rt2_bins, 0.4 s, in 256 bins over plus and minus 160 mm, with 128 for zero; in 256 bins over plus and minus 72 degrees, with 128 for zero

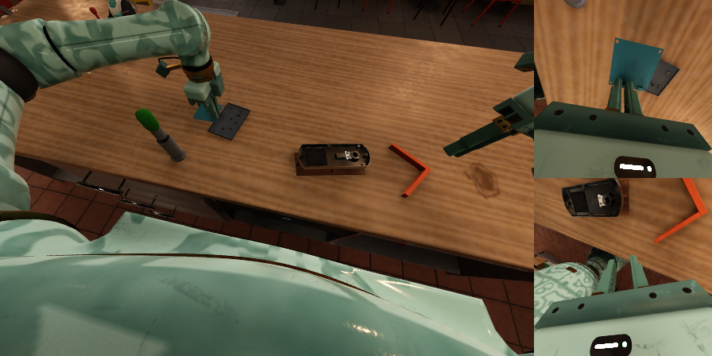R 436 -308 210, -17 37 -91, 38 -83 -41, 25. L 511 254 106, 1 0 -100, 100 -1 1, 7. Base. Camera 160 14 507, 40 9 -91, 23 -97 0

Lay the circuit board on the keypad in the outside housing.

0 128 128 128 128 128 128 198 119 58 128 128 128 135 255 128 128 128
